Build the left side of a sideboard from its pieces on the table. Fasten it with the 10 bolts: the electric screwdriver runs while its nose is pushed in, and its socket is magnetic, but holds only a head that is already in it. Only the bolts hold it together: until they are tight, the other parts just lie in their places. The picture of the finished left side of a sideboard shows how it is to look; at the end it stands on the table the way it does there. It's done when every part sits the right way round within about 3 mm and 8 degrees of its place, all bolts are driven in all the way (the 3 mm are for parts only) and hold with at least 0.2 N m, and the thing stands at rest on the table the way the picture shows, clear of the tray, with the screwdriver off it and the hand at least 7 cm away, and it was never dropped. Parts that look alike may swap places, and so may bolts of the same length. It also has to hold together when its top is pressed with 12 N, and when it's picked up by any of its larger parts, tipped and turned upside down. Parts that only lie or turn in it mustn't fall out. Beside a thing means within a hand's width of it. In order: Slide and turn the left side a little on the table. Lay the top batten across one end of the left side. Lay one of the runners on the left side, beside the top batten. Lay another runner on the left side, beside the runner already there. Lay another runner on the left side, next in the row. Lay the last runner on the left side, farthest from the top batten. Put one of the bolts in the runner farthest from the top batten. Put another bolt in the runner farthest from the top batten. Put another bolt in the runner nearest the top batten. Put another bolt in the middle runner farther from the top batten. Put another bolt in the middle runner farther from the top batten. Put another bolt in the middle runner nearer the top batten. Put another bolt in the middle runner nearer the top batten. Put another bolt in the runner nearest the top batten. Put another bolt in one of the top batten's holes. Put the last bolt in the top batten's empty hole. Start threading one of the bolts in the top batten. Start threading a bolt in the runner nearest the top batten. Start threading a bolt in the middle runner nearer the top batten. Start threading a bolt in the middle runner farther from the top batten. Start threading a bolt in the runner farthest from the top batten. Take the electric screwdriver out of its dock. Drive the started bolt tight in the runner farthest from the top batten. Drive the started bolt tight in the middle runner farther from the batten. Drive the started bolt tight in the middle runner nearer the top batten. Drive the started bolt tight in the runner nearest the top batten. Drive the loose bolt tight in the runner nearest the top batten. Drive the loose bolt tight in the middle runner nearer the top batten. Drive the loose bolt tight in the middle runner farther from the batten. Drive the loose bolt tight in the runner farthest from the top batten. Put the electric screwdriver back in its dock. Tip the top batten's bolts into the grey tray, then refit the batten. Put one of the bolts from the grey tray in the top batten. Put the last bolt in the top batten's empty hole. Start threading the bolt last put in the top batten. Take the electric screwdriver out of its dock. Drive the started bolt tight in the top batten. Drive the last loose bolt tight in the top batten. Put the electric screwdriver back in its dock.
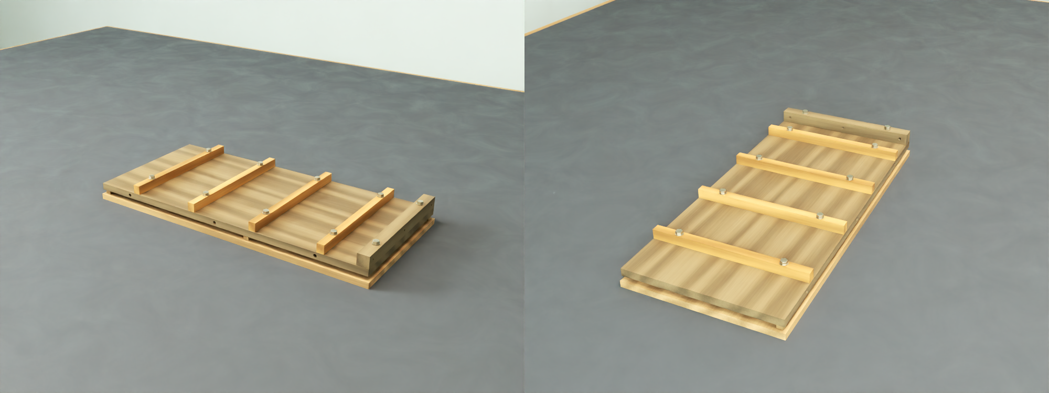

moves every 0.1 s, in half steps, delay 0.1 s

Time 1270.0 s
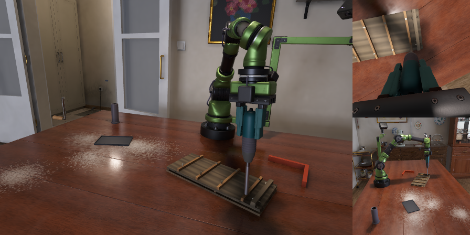C516 R544549374507599490576488436034e548478457

R474506522485500481500
R476506520484500483500
R481506517488500486500
R486506514491500491500
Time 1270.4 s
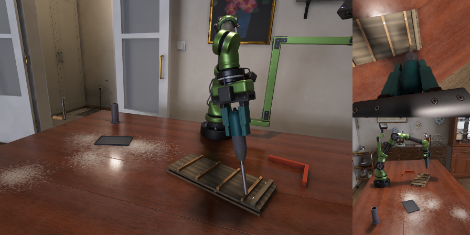C516 R539550378520595478573470439034e543474464

R491504509495500493500
R495498505498498498500
R500490502
R500484502
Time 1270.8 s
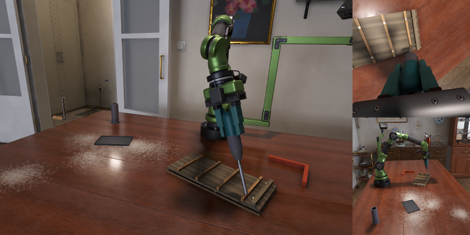C516 R537551380525594474572465440034e542473466

R496482501
R493482503503502505500
R491478507512502514500
R491476507519500521500
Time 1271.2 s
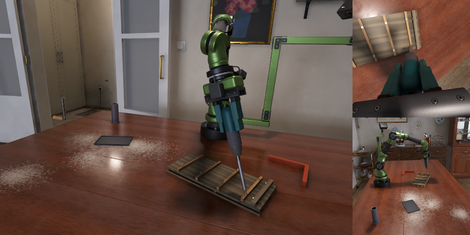C516 R536547381521595477573469439034e544473466

R491480507522500524500
R495488505522500524500
R495498503519500521500
R498502502512500516500
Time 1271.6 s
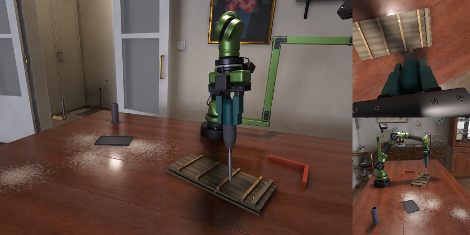C516 R535544382503600493576493436034e547476461

R498506502507500507500
R500506500
R500502500
hold
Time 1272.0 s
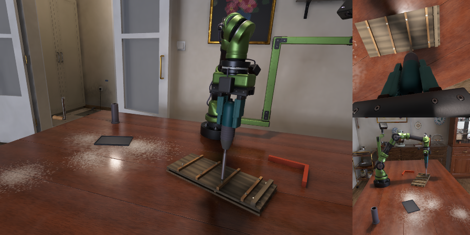C516 R534545382498600498577500436034e548477459

R500498500
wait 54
R498500500
R498504500
R498504500
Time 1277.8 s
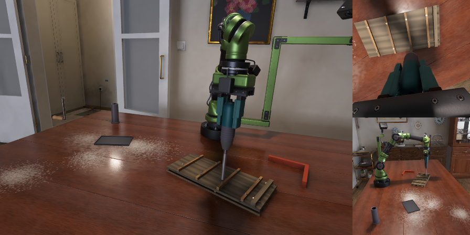C516 R534546382498600498577500436034e548477459

R500504500
hold
R500502500
R500504500
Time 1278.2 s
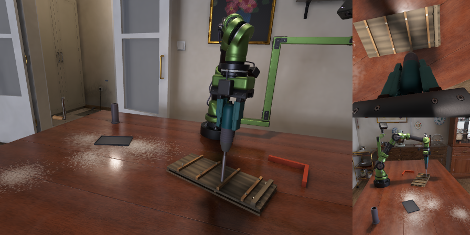C516 R534547382498600498577500436034e548477459

R500506500
R500506500
hold
R500506500
hold
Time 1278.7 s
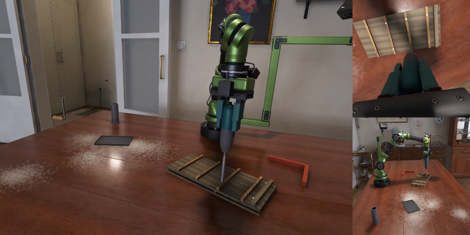C516 R534547382498600498577500436034e548477459

hold
hold
hold
hold
hold
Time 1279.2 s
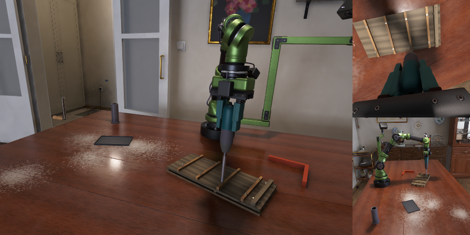C516 R534547382498600498577500436034e548477459

hold
hold
hold
R500506500
R498508500
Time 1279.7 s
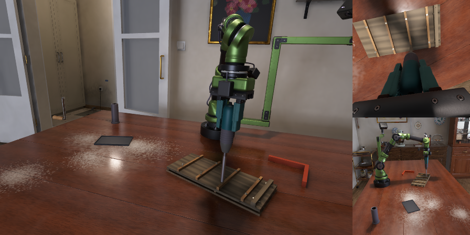C516 R534547382498600498577500436034e548477459

hold
R498510500
R498510500500500502500
hold
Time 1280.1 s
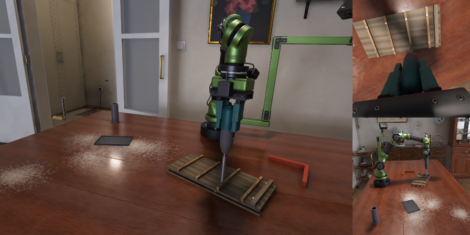C516 R534548382499600498577500436034e548477458

hold
R498510500
hold
hold
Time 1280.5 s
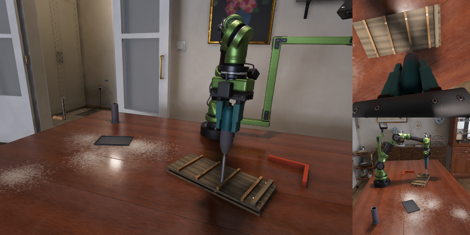C516 R534548382499600498577500436034e548477458

hold
hold
R498510500
hold
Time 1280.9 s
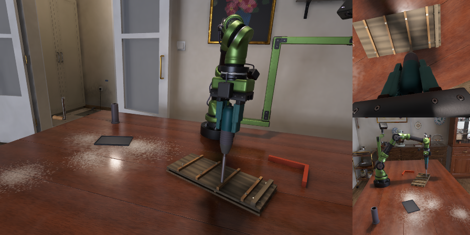C516 R534548382499600498577500436034e548477458

R498510500
hold
R498510500
hold
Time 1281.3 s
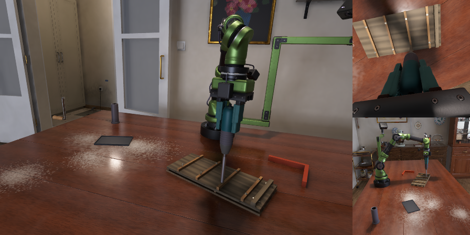C516 R534548382499600498577500436034e548477458

R498512500
hold
hold
hold
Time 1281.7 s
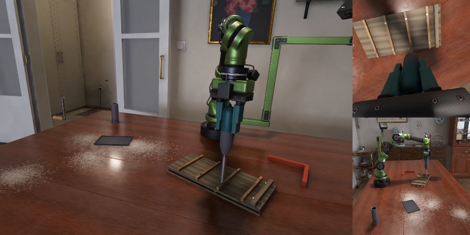C516 R534549382499600498577500436034e548477458

hold
hold
hold
R498510500
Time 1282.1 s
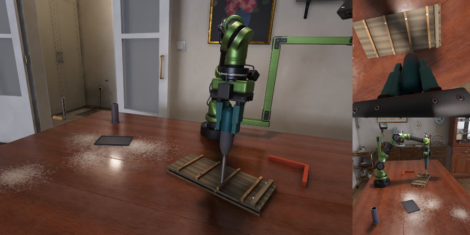C516 R534549382499600498577500436034e548477458

hold
R498512500
hold
hold
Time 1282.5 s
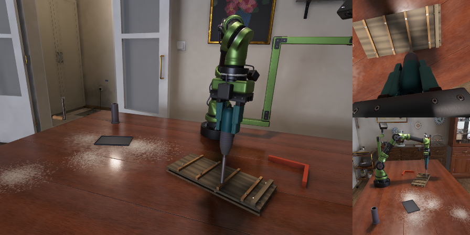C516 R534549382499600498577500436034e548477458

hold
hold
hold
R498512500
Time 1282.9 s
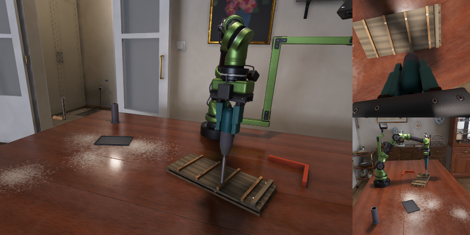C516 R534549382499600498577500436034e548477458

hold
hold
R498512500
hold
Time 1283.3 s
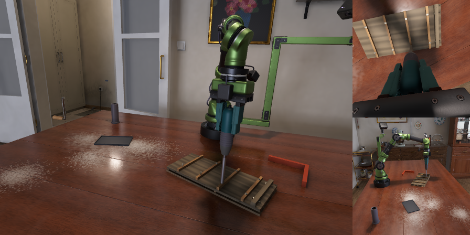C516 R534549382499600498577500436034e548477458

hold
hold
R498512500
hold
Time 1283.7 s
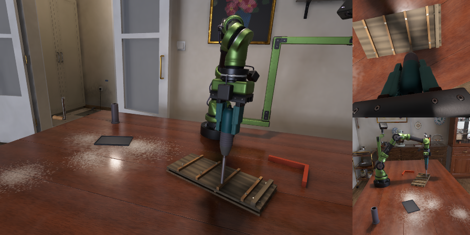C516 R534549382499600498577500436034e548477458

hold
R498512500
hold
R498512500
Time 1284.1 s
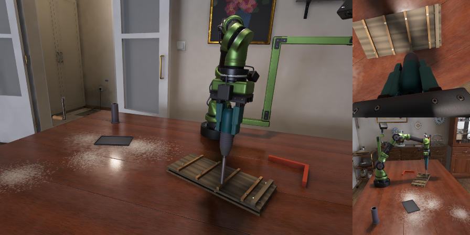C516 R534550382499600498577500436034e548477458

R498514500
hold
hold
hold
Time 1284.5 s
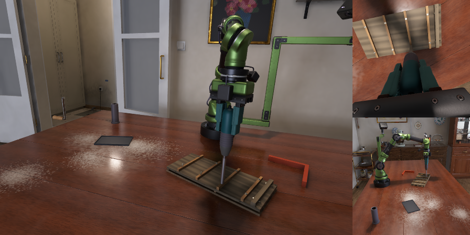C516 R534550382499600498577500436034e548477458

hold
hold
hold
hold
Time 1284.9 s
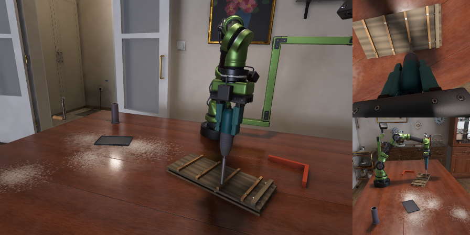C516 R534550382499600498577500436034e548477458

hold
hold
hold
hold
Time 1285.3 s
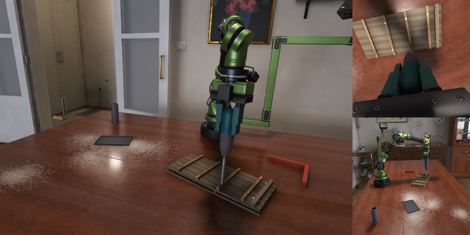C516 R534550382499600498577500436034e548477458

hold
hold
hold
hold
hold
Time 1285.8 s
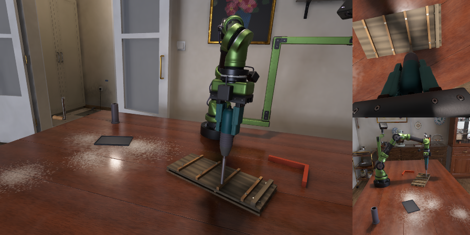C516 R534550382499600498577500436034e548477458

hold
hold
hold
hold
hold
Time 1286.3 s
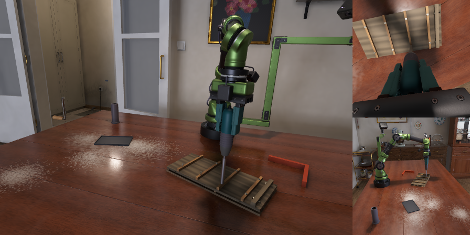C516 R534550382499600498577500436034e548477458

hold
hold
hold
hold
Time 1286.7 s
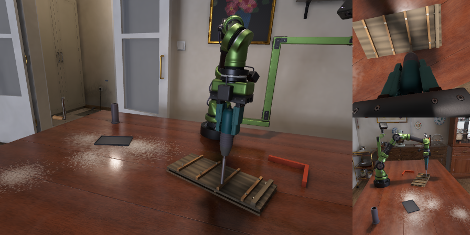C516 R534550382499600498577500436034e548477458

hold
hold
hold
hold
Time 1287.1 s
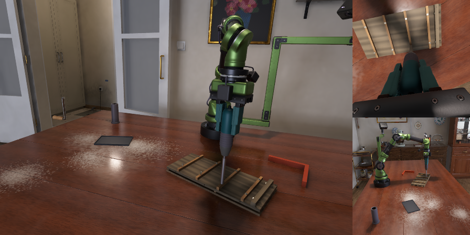C516 R534550382499600498577500436034e548477458

hold
hold
hold
hold
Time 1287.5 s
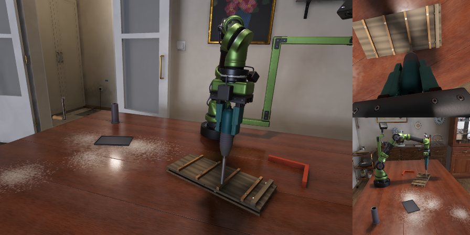C516 R534550382499600498577500436034e548477458

hold
hold
hold
hold
